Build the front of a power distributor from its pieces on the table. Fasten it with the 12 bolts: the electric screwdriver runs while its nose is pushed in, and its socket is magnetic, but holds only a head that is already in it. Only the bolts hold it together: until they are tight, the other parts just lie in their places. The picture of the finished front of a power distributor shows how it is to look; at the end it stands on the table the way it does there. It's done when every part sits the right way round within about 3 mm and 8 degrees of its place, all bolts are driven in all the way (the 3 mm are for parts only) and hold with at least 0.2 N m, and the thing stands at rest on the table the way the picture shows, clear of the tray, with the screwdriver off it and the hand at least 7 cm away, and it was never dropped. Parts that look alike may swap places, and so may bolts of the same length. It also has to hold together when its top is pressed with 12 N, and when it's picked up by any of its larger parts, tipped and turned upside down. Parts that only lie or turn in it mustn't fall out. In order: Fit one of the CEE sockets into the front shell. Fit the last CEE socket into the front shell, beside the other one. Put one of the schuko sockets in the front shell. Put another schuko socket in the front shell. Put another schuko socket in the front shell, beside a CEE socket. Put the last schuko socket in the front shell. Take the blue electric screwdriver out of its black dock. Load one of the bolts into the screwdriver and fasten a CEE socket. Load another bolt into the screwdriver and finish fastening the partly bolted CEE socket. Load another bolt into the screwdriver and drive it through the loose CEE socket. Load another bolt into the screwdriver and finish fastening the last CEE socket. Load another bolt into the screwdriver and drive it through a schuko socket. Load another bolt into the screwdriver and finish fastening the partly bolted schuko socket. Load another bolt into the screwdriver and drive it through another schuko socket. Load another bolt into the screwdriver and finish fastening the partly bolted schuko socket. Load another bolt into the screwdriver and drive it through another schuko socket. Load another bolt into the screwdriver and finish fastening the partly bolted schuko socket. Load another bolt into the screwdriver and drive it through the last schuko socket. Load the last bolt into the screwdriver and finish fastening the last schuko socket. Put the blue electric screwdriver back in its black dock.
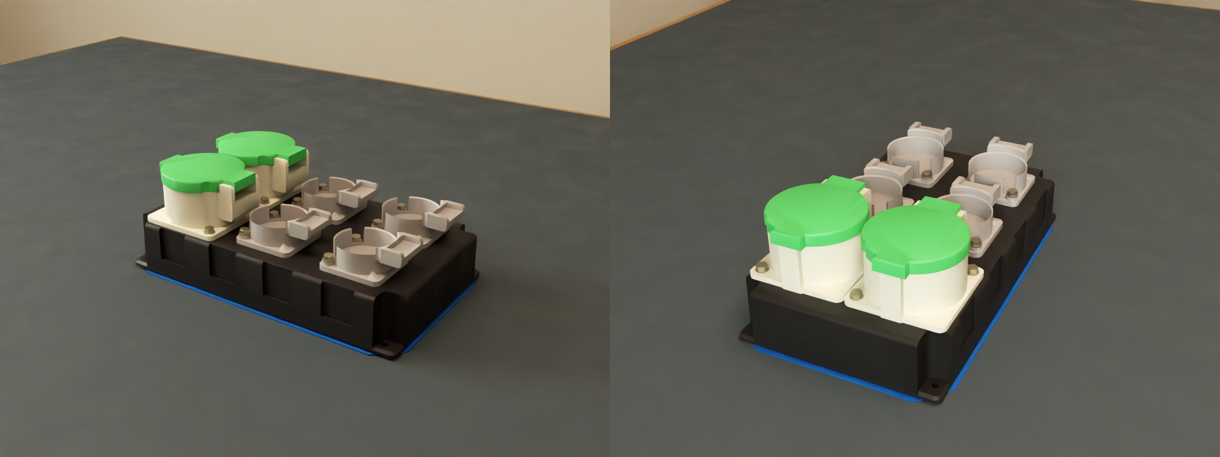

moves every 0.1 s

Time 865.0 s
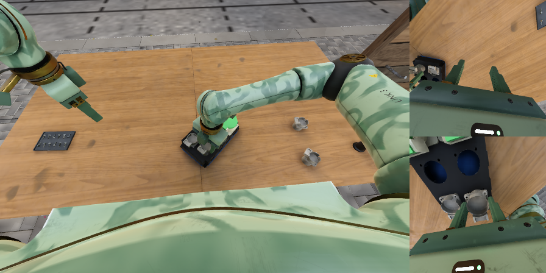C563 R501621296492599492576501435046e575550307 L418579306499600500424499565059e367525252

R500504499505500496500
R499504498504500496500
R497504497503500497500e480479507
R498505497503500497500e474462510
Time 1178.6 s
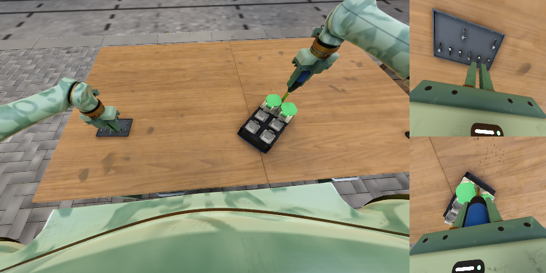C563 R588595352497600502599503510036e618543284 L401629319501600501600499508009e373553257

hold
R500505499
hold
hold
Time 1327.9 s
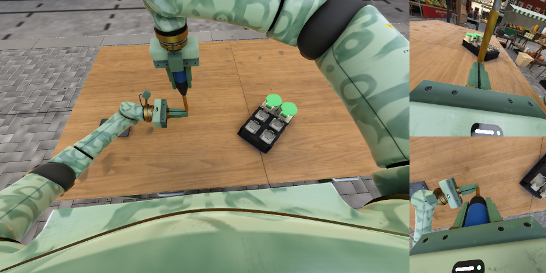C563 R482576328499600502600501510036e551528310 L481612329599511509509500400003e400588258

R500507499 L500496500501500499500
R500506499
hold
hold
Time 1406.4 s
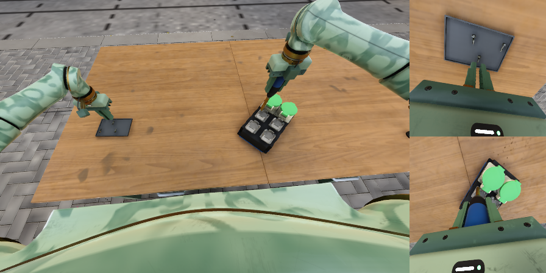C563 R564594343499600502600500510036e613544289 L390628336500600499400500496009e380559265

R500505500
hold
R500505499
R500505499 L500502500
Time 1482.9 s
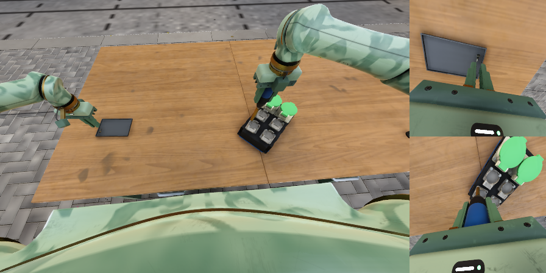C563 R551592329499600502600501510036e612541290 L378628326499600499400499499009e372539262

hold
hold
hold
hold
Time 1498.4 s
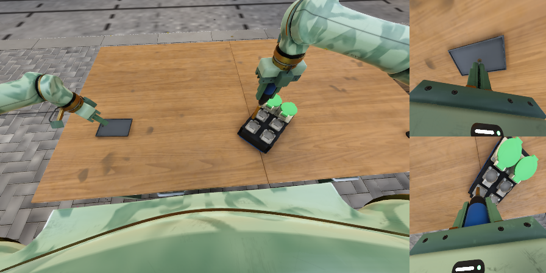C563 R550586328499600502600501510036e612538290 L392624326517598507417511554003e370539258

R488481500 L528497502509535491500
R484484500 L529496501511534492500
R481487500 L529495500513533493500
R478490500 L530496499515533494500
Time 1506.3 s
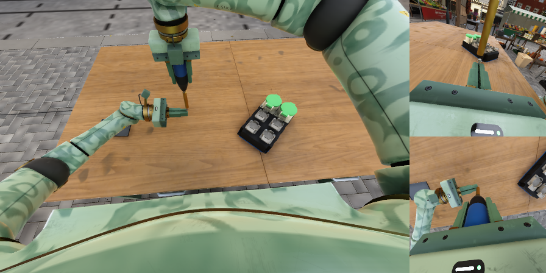C563 R482572330499600502600501510036e551523310 L481611330599510508508500400003e398585261

R499501498
R498503497
R499504497
R500504497
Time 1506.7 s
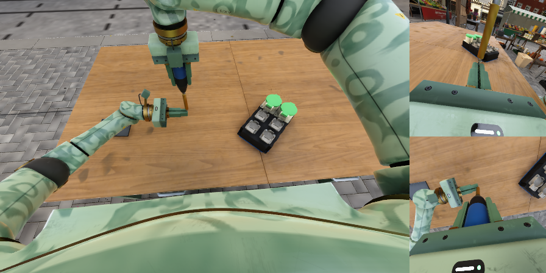C563 R482574329499600502600501510036e551524310 L481611330599510508508500400003e398585261

R500504498
R500504499
R500505500
R501506501e501509501
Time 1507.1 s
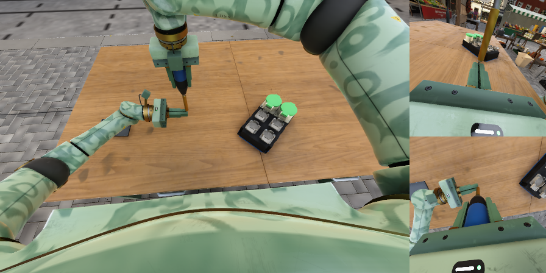C563 R482576329499600502600501510036e551525310 L481612330599511508508500400003e398585261

R501506501
R502507501
R501507500
R501506499
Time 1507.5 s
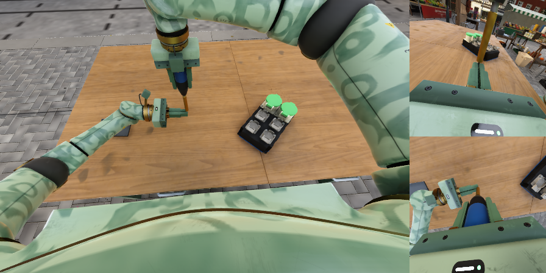C563 R482577329499600502599501510036e552527310 L481612330599512508508500400003e398585261

hold
hold
hold
hold
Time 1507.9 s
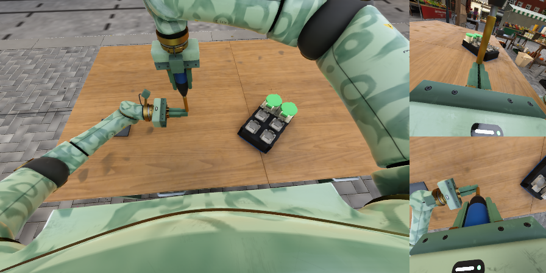C563 R482578329499600502599501510036e551528310 L481611330599511508508500400003e398585261

hold
hold
hold
R500502499
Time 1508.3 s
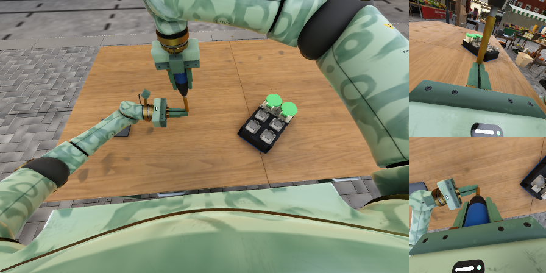C563 R482578329499600502599501510036e551528310 L481611330599511508508500400003e398585261

R500499499
R500496500
R499496500
L502499498
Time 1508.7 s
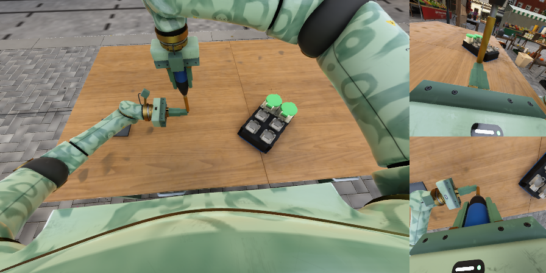C563 R482577329501600501600499510036e551526310 L481611330599511508509500400000e398585261

R500499499500500500500 L500500499500500500500
hold
hold
hold
hold
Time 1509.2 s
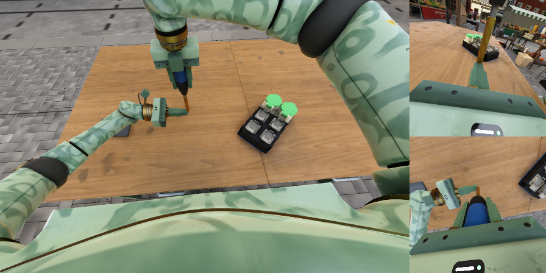C563 R482577329501600501600499510036e551526310 L481611330599511508508500400000e397585261

hold
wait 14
R501497500
hold
R500494499
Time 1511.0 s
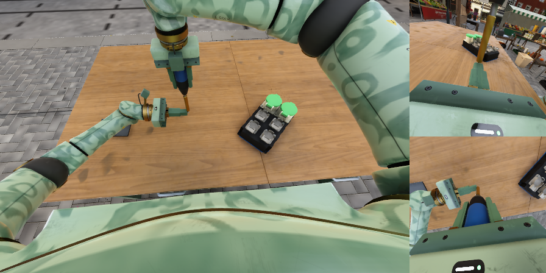C563 R482576329501600501600499510036e551526310 L481611330599511508509500400000e397585261

R500492499
R500490500
R500491501501500501500
R500492501
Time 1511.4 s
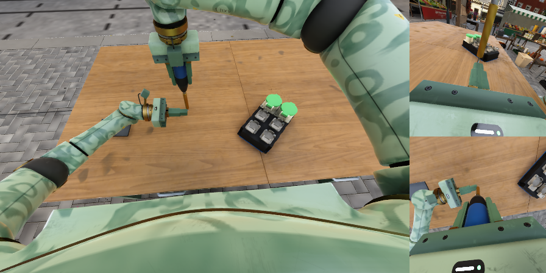C563 R482573330500600502600500510036e551524310 L481611330599511509509500400000e397585261

R500494501501500501500
R500495501
R500497500500500501500
hold
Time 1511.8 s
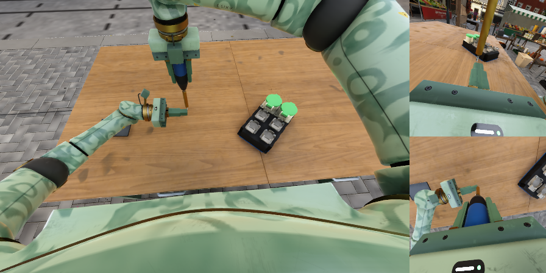C563 R482572330499600502600501510036e551524310 L481611330599511508509500400000e397585261

hold
hold
hold
hold
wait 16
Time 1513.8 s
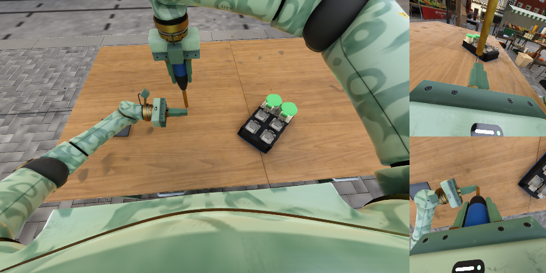C563 R482572330499600502600501510036e551524310 L481611330599511508509500400000e397585261

hold
hold
hold
hold
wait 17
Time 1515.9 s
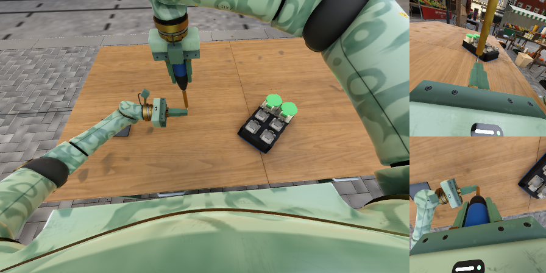C563 R482572330499600502600501510036e551524310 L481611330599511508509500400000e397585261

hold
hold
hold
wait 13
L500499500500500500516
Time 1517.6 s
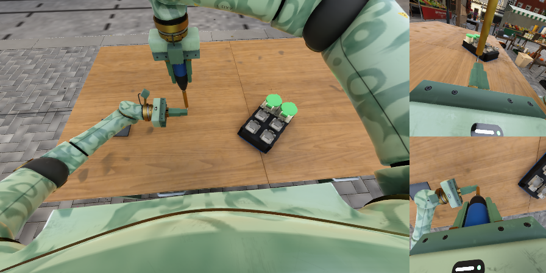C563 R482572330499600502600501510036e551524310 L481611330599511508509500400000e397585261

hold
hold
hold
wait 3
R502496499 L498499499
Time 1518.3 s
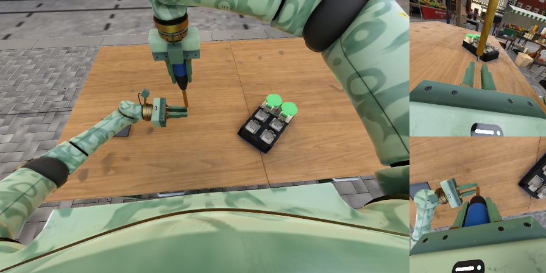C563 R482572330499600502600501510036e551524310 L481611330599511508509500400016e398585261

R504492499 L494499499
R513488499 L486497497500500503500
R524487499 L477494495500500506507
R537492498 L470489492499500511500
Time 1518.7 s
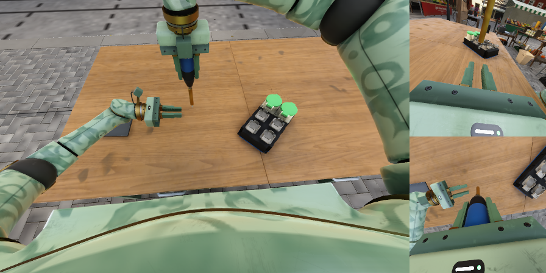C563 R487568330499600502599501510036e557521310 L475610329599515509509500400018e393582259

R546500496 L466485489498500517511
R551505494e549507496 L464482486498500523500
R552505493 L463481485498501526506
R550505493 L464480484497501527500
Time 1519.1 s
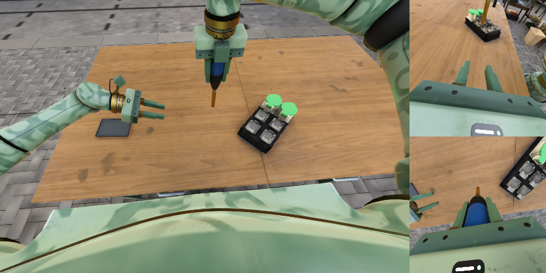C563 R510570328498600503599502510036e577523308 L458602323587548508509500400035e378566255

R550508493 L464479483497501528506
R550509494 L463479483497501529500
R550508495e542512481 L462478484497501529506
R550507495 L461478484497500529500
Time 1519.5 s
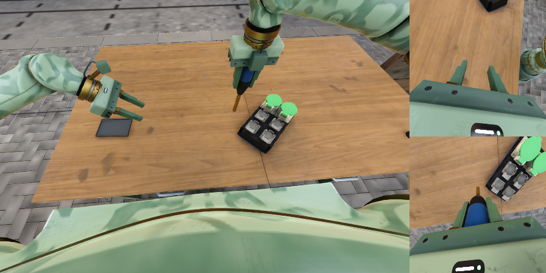C563 R531574326498600502599502510036e596527302 L442593316561579505509500400047e370549253

R549507494 L461479484498500528506
R548508494 L460479484497500528500
R548510496 L459477484497500529507
R542513497 L462477485497500528500
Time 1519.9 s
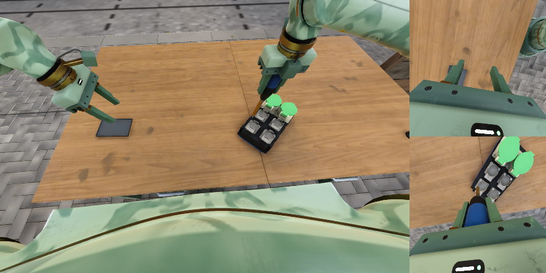C563 R550578324498600502599502510036e612531290 L425583310526597503510501400060e367538251

R533515496 L465478487497501526500
R520514496 L473483490497500520500
R510511498 L482488493498500513500
R504506499 L491493496498500507500
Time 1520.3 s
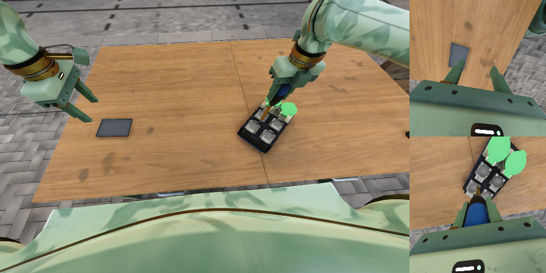C563 R558584323498600502599501510036e619534284 L415577306502600501510500401060e367531252

R501502500 L497497499499501503500
hold
L500500499
hold
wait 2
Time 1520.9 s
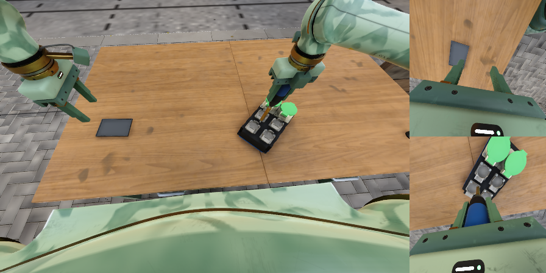C563 R558584324498600502600501510036e619535283 L415576306500600500509500400060e367530253

hold
hold
hold
hold
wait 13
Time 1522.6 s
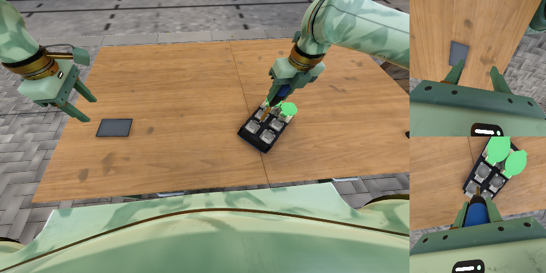C563 R558584324498600502600501510036e619535283 L415576306500600500509500400060e367530253

hold
hold
hold
hold
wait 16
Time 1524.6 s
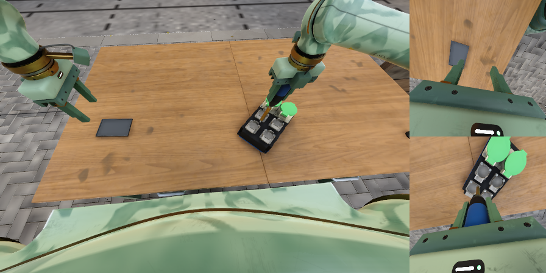C563 R558584324498600502600501510036e619535283 L415576306500600500509500400060e367530253

hold
hold
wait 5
R500499499
R501501498
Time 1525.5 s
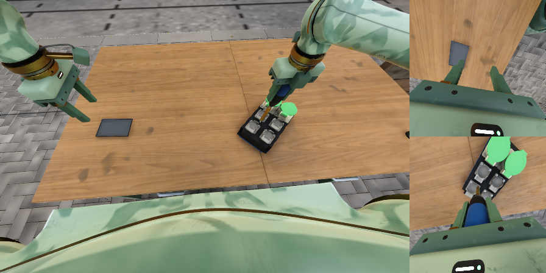C563 R558585323498600502600501510036e619535283 L415576306500600500509500400060e367530253

R501504498
R502507497
R502509496
R502508496
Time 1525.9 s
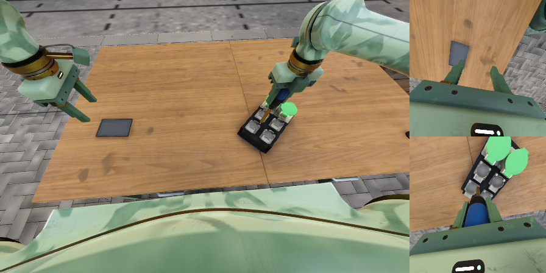C563 R559588322498600502600501510036e620536282 L415576306500600500509500400060e367530253

R501506498
R501504499
R501503499
R500502499
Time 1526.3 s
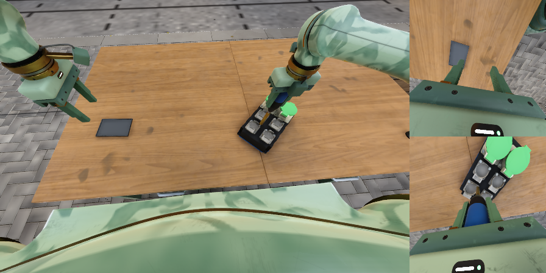C563 R559590322498600502600501510036e620538282 L415576306500600500509500400060e367530253

R500503499
R500505499
R500505499
R501504499
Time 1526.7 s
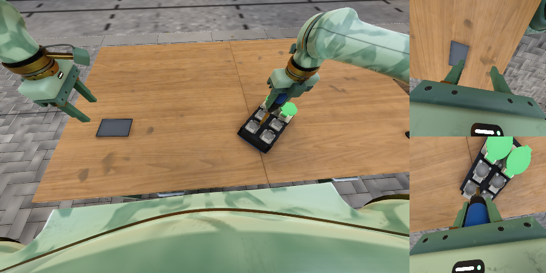C563 R559591322498600503599501510036e620538282 L415576306500600500509500400060e367530253

hold
hold
R500498499
hold
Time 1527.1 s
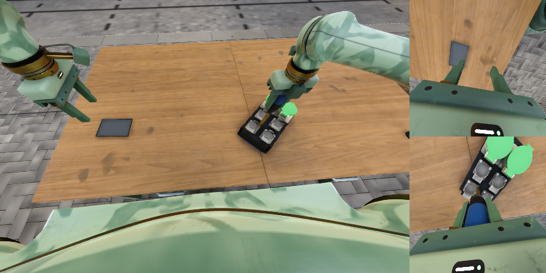C563 R559592322498600502599502510036e620539281 L415576306500600500509500400060e367530253

R500499499500500499500
hold
hold
hold
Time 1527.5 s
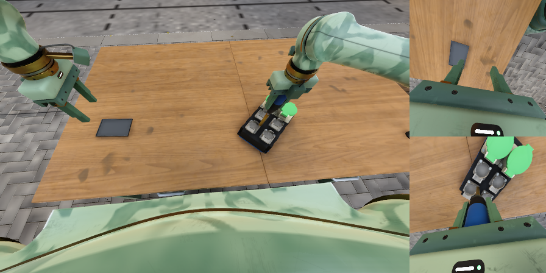C563 R559592322498600502600501510036e620538281 L415576306500600500509500400060e367530253

hold
hold
hold
hold
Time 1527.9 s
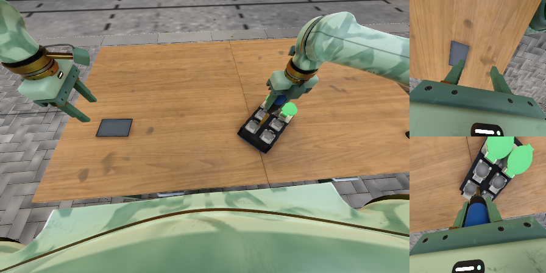C563 R559592322498600502600502510036e620539281 L415576306500600500509500400060e367530253

hold
hold
hold
hold
hold
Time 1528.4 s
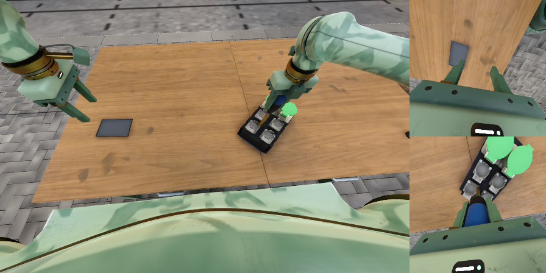C563 R559592322498600502600502510036e620539281 L415576306500600500509500400060e367530253

hold
hold
hold
hold
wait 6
